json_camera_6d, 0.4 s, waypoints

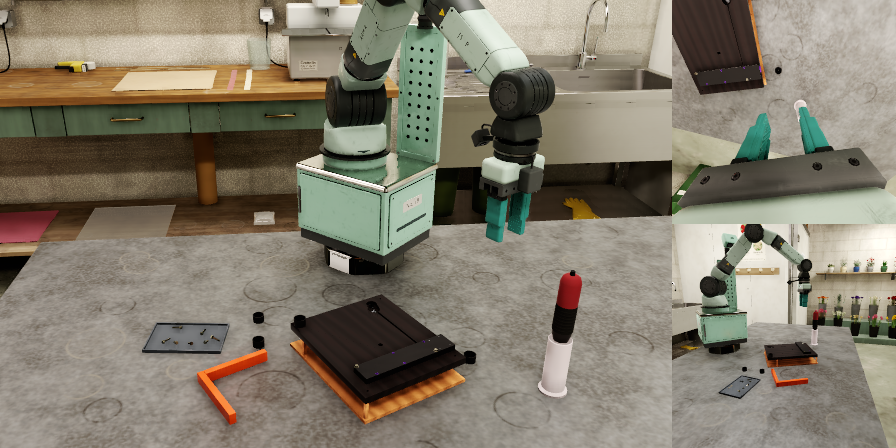R 277 8 1060, 0 91 40, 82 -23 53, 42. Camera 712, 0 -92 -40
{"arm": {"position": [0.277, 0.008, 1.060], "rotation": [-0.579, -0.331, 0.745, 0.815, -0.231, 0.531], "gripper": 0.042}}

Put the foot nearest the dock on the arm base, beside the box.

{"arm": {"position": [0.256, 0.089, 1.110], "rotation": [-0.615, -0.323, 0.720, 0.789, -0.250, 0.562], "gripper": 0.042}}
